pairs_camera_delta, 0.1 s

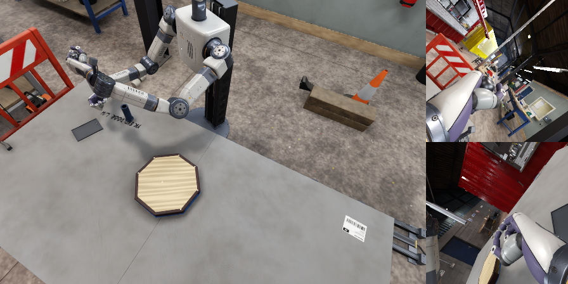R -573 -191 1114, 71 49 -50, -70 58 -41, 0, tips 18 39 106, 20 51 108, 6 45 62, -10 42 56, -22 42 51. L -574 -395 923, -19 -86 47, 96 -7 27, 0, tips 36 -63 103, 20 -36 71, 5 -34 71, -9 -30 66, -22 -28 66. Base. Camera 1048, 5 -54 -84

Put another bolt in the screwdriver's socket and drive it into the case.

R: position x=+0 y=+0 z=+0 thumb thumb_x=+0 thumb_y=+4 thumb_z=-2 index index_x=+1 index_y=-4 index_z=-2 middle middle_x=+0 middle_y=+0 middle_z=+0 ring ring_x=+0 ring_y=+0 ring_z=+0 little little_x=+0 little_y=+0 little_z=+0 | L: position x=+0 y=-1 z=+0 rotation rx=-0.4 ry=+0.0 rz=+0.0 thumb thumb_x=-1 thumb_y=-3 thumb_z=-1 index index_x=+1 index_y=-8 index_z=-16 middle middle_x=+0 middle_y=-11 middle_z=-15 ring ring_x=-2 ring_y=-12 ring_z=-10 little little_x=-1 little_y=-12 little_z=-19
